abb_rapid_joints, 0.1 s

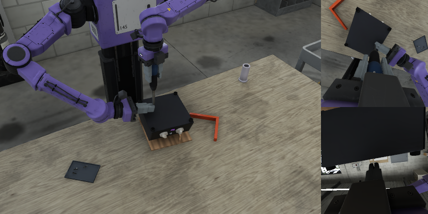R joints 64 65 81 107 7 -40 70, 450 -95 147, 15 97 -21, -99 16 0, 1. L joints 115 3 76 82 -33 -99 113, 452 -83 301, 0 0 -100, 14 -99 0, 34. Torso joints 766. Base. Camera 1193 -460 919, -64 35 -68, 48 88 1
T_ROB_R: MoveAbsJ [64.3,64.8,81.0,107.0,7.3,-39.6,70.0], vmax, fine, tool0;
T_ROB_R: g_MoveTo 1.4;
T_ROB_L: MoveAbsJ [115.1,2.7,76.5,81.7,-32.6,-99.2,112.6], vmax, fine, tool0;
T_ROB_L: g_MoveTo 34.3;
Set_torso [766.5];
Set_base [0.0,0.0,0.0];

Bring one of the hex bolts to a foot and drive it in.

T_ROB_R: MoveAbsJ [64.4,64.8,80.9,107.0,7.1,-39.4,70.2], vmax, fine, tool0;
T_ROB_R: g_MoveTo 2.5;
T_ROB_L: MoveAbsJ [116.3,2.3,75.5,81.4,-31.6,-98.4,120.7], vmax, fine, tool0;
T_ROB_L: g_MoveTo 0.0;
